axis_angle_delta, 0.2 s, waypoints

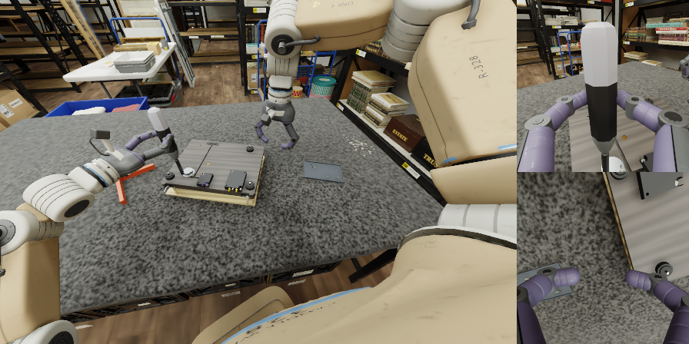R 464 -301 911, 0 2 -100, 86 50 1, 44, tips 0 -31 130, 0 30 131. L 581 -10 975, 57 -82 -3, -82 -57 1, 25, tips 0 20 144, 0 -21 147. Base. Head -29 46. Camera 106 -41 1245, 61 -34 -72, -49 -87 0

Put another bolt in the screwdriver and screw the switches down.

right position: 0.0 0.0 0.0; gripper: 4.4; index: 0.0 0.0 0.0
left position: 0.0 0.0 0.5; rotation: 0.70 0.66 -0.26 0.4; gripper: 1.0; thumb: 0.0 -2.9 -1.5; index: 0.0 4.4 -2.6
